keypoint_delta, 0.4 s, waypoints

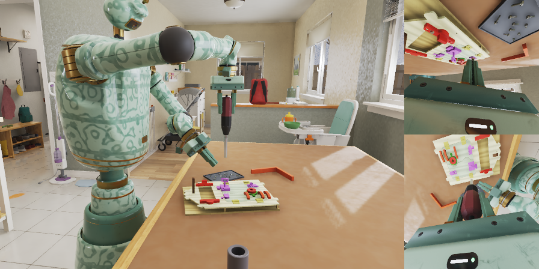R 87 106 940, 0 100 0, -99 0 -12, 34. L 45 313 977, 67 69 -28, 57 -22 79, 2. Base. Camera 410, 0 20 98, 100 0 0

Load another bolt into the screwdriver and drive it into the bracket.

R499499500491499499511500502 L485512488529462502533478528 B500500500
